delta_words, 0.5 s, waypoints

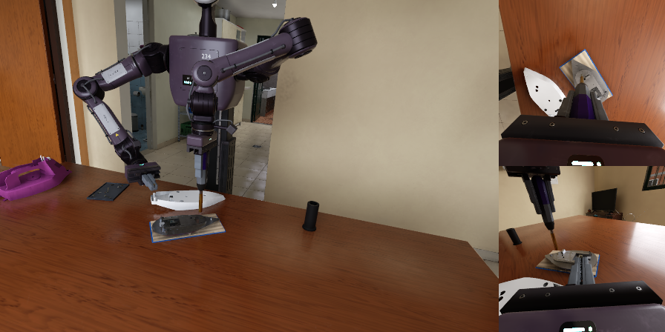R -291 392 860, 62 20 -76, -78 0 -63, 2. L -121 304 802, -1 100 0, -28 0 -96, 29. Base. Camera 493, 3 32 95, 100 -8 0

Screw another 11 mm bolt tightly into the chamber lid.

R left 1 away 1 close 2 L left 116 up 66 away 37 tipaway 0 close 29 B500500500
